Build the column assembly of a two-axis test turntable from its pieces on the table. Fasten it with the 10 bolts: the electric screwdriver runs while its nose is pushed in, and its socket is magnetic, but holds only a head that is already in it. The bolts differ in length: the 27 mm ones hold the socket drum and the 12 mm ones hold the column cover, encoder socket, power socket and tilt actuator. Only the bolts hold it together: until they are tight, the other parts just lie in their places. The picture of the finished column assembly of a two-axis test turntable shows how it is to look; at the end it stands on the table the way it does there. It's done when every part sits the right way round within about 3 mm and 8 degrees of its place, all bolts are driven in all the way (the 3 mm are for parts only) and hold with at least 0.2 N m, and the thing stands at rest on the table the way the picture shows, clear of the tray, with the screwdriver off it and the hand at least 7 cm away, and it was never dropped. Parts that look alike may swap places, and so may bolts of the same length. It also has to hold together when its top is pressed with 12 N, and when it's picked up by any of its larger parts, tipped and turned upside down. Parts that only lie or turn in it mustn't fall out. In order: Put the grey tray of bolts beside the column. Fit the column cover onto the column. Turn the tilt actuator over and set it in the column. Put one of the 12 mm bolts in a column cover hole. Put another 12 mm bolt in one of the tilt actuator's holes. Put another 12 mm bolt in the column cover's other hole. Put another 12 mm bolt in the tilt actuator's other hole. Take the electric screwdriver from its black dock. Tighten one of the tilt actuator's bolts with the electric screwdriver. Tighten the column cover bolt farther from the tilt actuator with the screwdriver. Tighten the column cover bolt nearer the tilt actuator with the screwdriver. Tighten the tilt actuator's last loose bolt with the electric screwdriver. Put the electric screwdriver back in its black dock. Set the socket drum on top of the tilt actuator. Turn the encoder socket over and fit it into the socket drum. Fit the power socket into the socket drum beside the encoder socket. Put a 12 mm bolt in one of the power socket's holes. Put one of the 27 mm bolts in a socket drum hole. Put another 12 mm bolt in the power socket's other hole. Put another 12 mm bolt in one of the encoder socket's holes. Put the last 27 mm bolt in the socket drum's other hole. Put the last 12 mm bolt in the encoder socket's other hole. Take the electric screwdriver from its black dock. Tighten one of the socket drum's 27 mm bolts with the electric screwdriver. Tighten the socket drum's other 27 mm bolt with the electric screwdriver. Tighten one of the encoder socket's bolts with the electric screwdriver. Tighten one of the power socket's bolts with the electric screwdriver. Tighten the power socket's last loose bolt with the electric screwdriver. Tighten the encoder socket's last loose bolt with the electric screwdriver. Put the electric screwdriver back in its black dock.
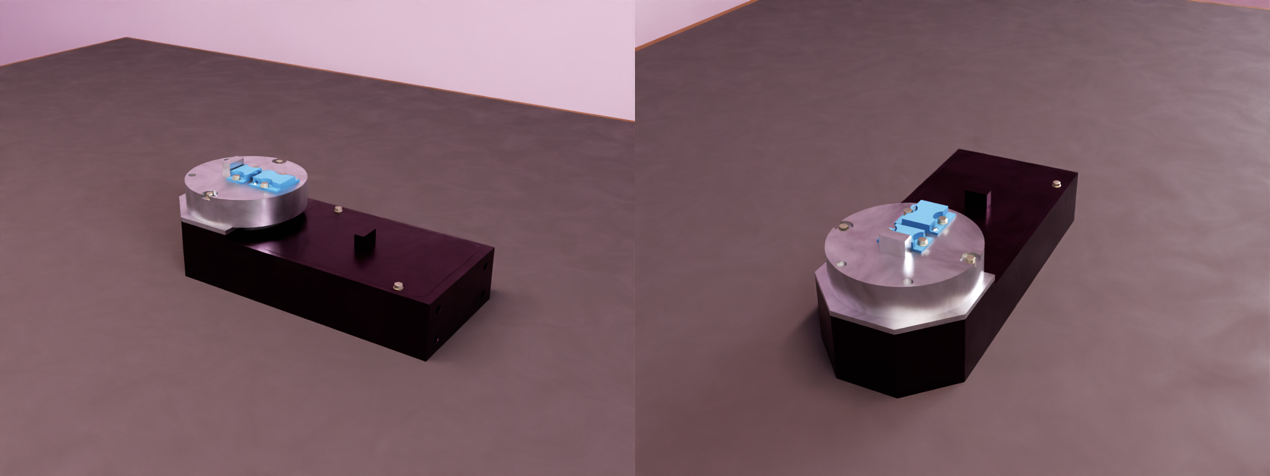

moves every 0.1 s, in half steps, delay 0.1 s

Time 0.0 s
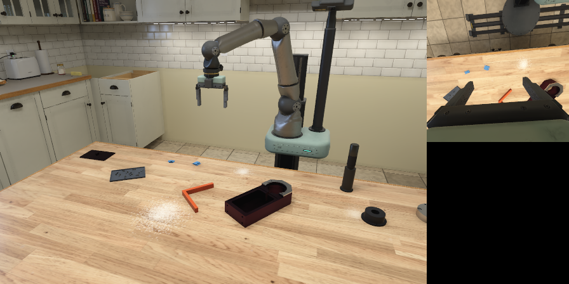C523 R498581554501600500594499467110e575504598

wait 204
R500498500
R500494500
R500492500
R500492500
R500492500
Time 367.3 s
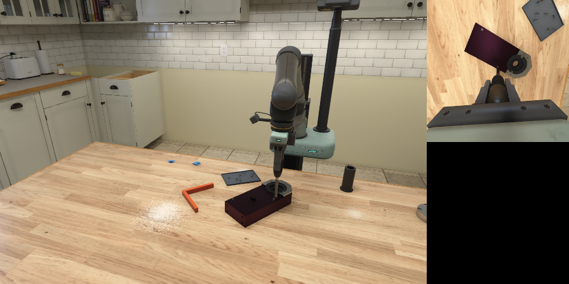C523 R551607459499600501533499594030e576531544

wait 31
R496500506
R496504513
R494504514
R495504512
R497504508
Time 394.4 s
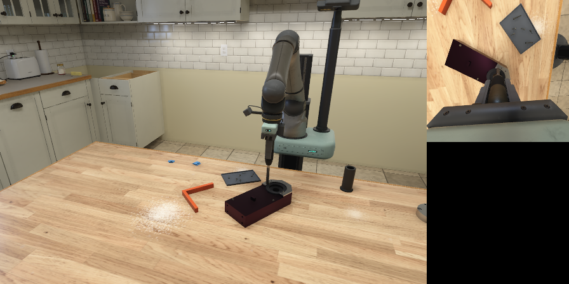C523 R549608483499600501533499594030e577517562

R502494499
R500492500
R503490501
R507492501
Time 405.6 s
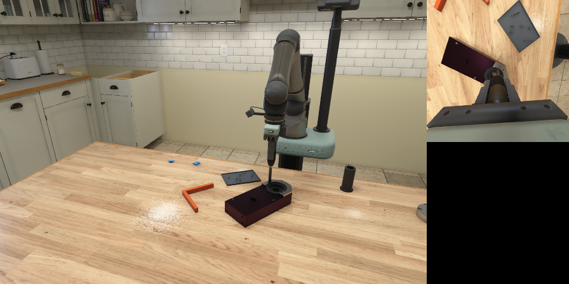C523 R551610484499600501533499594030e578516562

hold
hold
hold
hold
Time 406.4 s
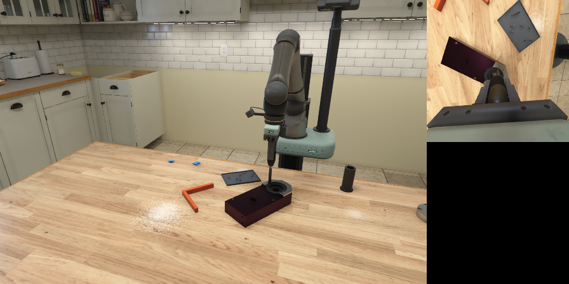C523 R551610484499600501533499594030e578516562

hold
hold
hold
hold
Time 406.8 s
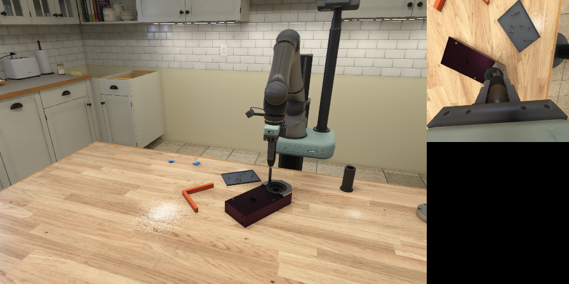C523 R551610484499600501533499594030e578516562

hold
hold
hold
R500510500
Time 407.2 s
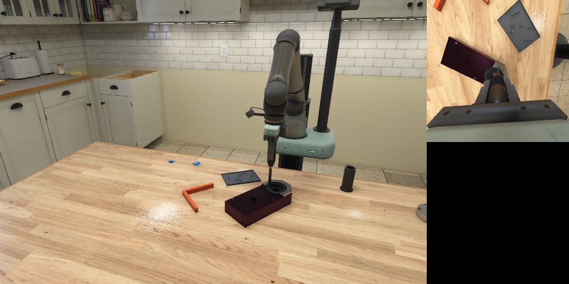C523 R551610484499600501533499594030e578516562

hold
hold
hold
hold
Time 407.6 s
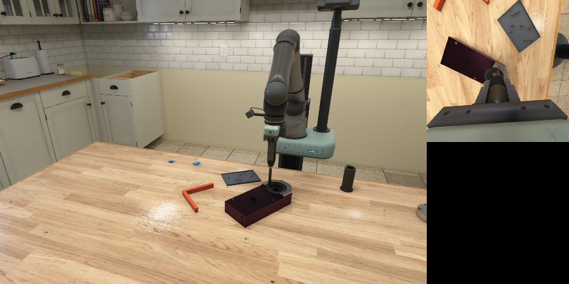C523 R551610484499600501533499594030e578517562

hold
hold
hold
hold
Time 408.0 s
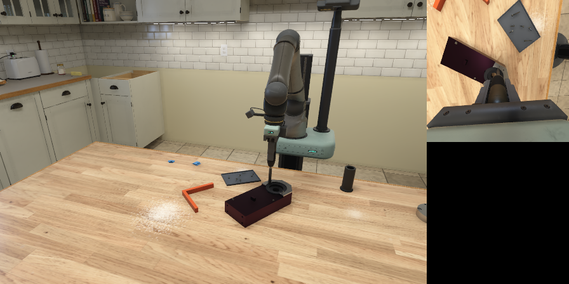C523 R551610484499600501533499594030e578517562

hold
R501510502
hold
hold
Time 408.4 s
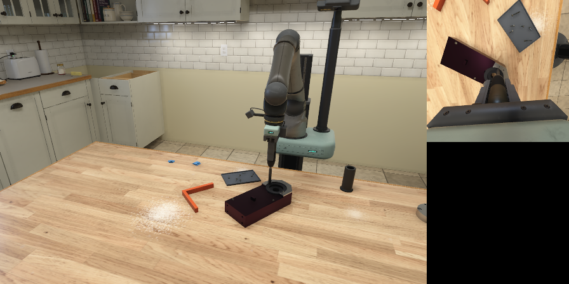C523 R551610484499600501533500594030e578516562

R500508500
hold
hold
hold
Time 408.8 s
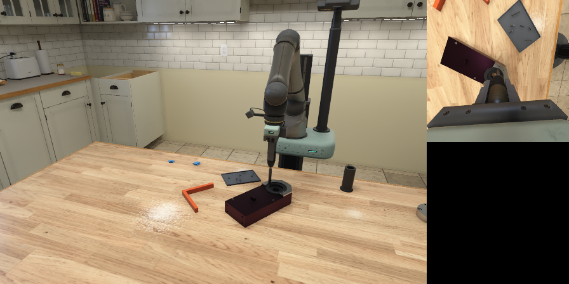C523 R551610484499600501533500594030e578516562

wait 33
R500506500
R500502500
R500496500
R501490502
R503484501
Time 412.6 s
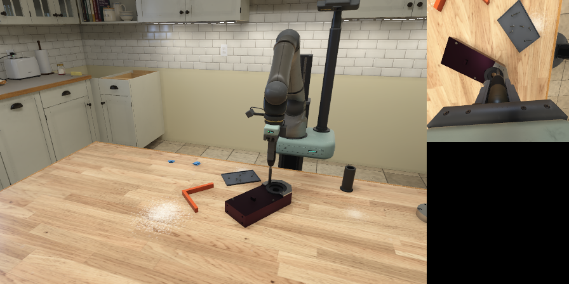C523 R551609484499600501533500594030e578516563

R511472503
R524468503
R540464504
R559460506
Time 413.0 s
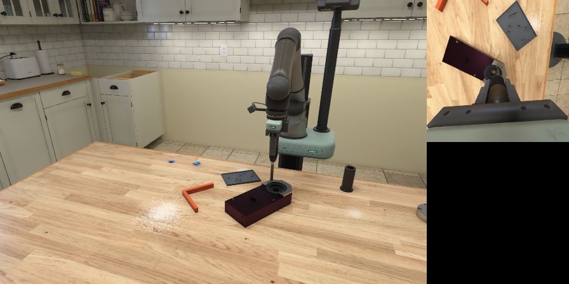C523 R556603484500600501533499594030e581514566

R576460508
R588464509
R591468507
R594472508
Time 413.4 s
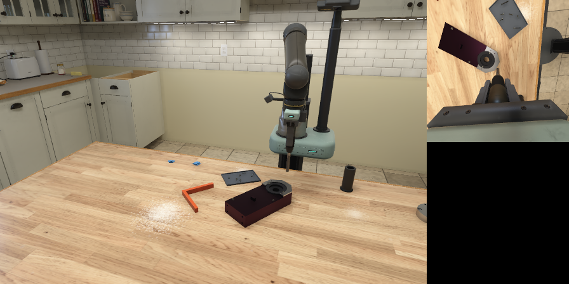C523 R575595486499600501533499594030e589509571

R596476512
R596482512
R596486512
R598488511
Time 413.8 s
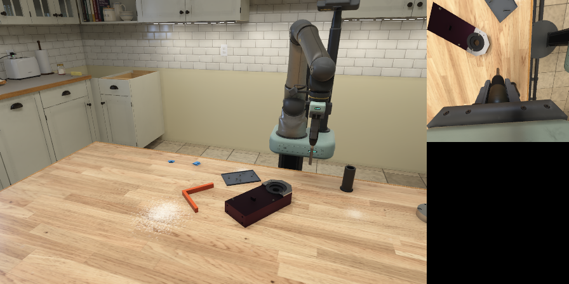C523 R596591489499600501533499594030e596507575

R600492512
R598498511
R590506510
R583518509
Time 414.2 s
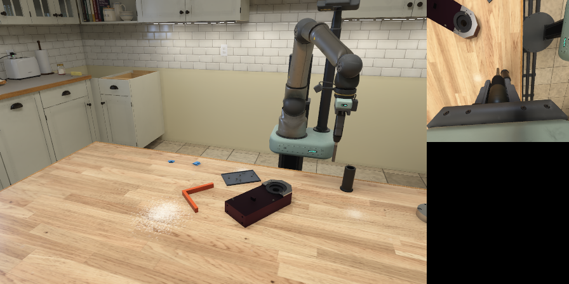C523 R615590491499600501533499594030e601506576

R566530507
R545540504
R525546505
R510550502
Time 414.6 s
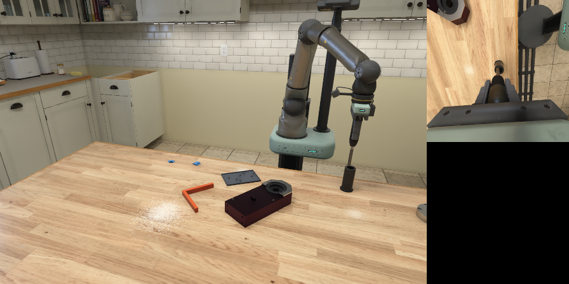C523 R629599493499600501533499594030e603508572

R500554500
R500554500
R501548502
R500540500
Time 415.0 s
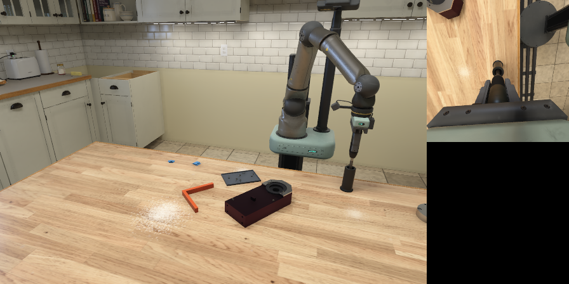C523 R629610493500600501533499594030e603510567

R500528500
R500518500
R500508500
hold
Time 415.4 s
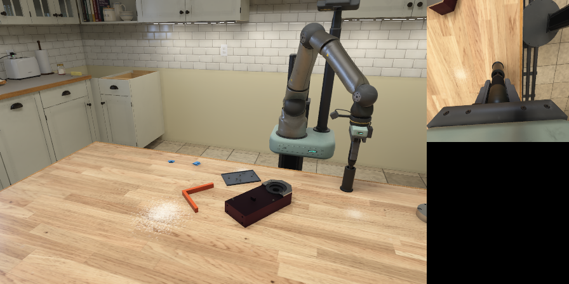C523 R629616493499600501533499594030e603511565

hold
hold
hold
hold
hold
R500500500
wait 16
R500500500
R500502500
R498506501
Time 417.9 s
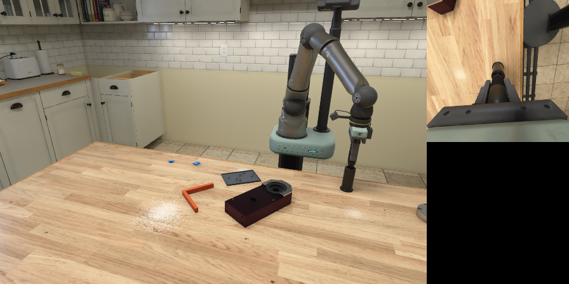C523 R629617493499600501533499594030e603511565

R499510503
R500510500
R500508500
R500506500
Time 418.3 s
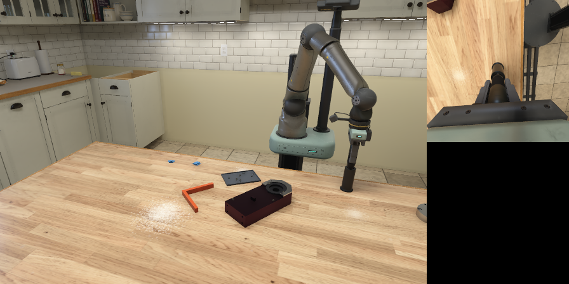C523 R629619493499600501533499594030e603512564

R500504500498500501500
R500504500
R498504501
R498504501
